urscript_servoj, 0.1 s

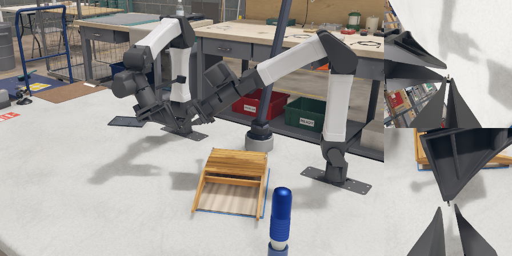R joints 9 -3 113 67 57 65, 286 -135 146, -4 54 -84, 82 49 28, 19. L joints 61 0 120 5 101 77, 274 -109 147, 55 -61 -56, -10 63 -77, 6. Camera 1151 657 618, -71 -59 -38, -64 77 -2
servoj([0.1612, -0.0470, 1.9656, 1.1713, 0.9956, 1.1324]) # right
rq_move(191) # right
servoj([1.0669, 0.0059, 2.0891, 0.0884, 1.7611, 1.3491]) # left
rq_move(234) # left

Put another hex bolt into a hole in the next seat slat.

servoj([0.0980, -0.0470, 1.9175, 1.2311, 1.0067, 1.0165]) # right
rq_move(189) # right
rq_move(248) # left
